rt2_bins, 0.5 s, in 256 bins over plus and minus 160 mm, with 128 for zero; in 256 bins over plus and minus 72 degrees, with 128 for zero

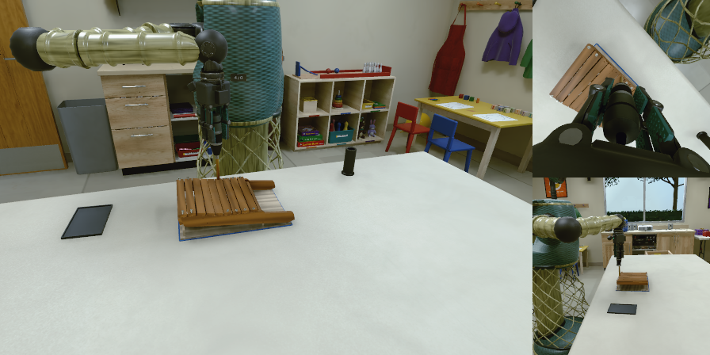R 560 -69 212, 0 0 -100, -63 78 0, 35. Base. Camera 1463 4 517, -89 8 -45, 8 100 2

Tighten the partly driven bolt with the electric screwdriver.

0 127 129 128 128 128 30 197 128 128 128
